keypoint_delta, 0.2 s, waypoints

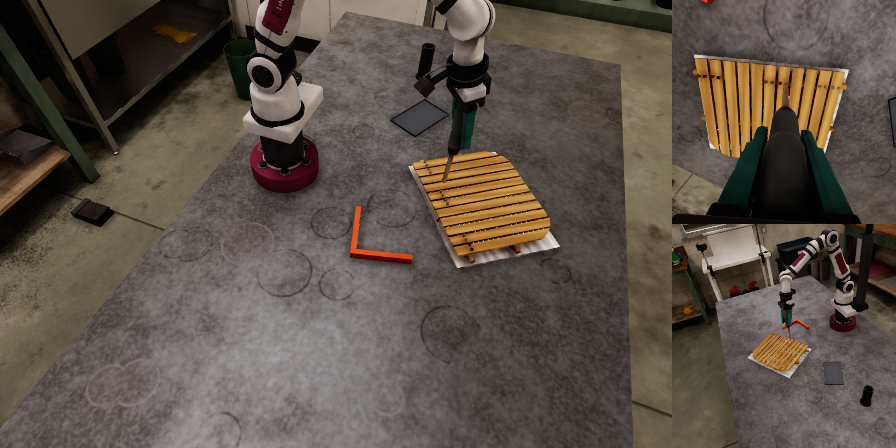R 255 544 643, 19 98 4, -23 1 97, 34. Camera 745, 0 79 61, 100 0 0

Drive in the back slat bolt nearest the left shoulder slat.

R500499500498501510502500491
